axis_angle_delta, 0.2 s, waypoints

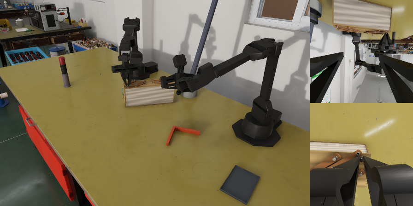R 377 -134 143, 1 2 -100, 92 -40 0, 7. L 315 114 237, -29 -91 -28, 95 -31 2, 66. Camera 1002 781 664, -58 -64 -50, -74 67 1

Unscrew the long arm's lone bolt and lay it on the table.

right position: 0.0 0.0 0.1; rotation: 0.26 0.66 0.70 0.1; gripper: 0.0
left position: 0.0 -0.1 -0.1
